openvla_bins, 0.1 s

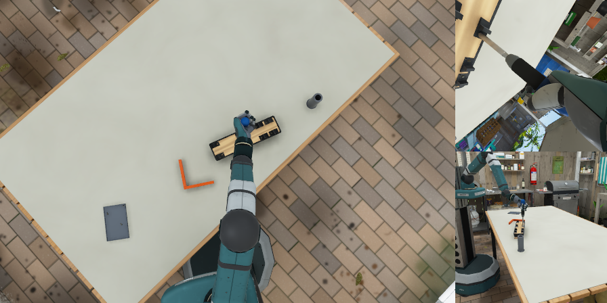R 107 -144 1194, 69 -63 36, -73 -62 31, 0, tips 36 63 103, 20 35 71, 6 36 69. Base. Camera 1386, 1 -11 -99

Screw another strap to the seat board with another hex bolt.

128 128 129 128 128 128 0 128 128 128 128 128 128 128 128 128 128 128 128
